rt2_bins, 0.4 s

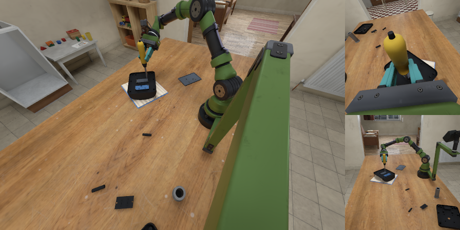R 474 -44 200, -2 85 -53, 100 2 1, 33. Camera 16 436 537, 29 -51 -81, -87 -49 0

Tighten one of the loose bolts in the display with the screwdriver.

0 128 127 124 128 128 128 191
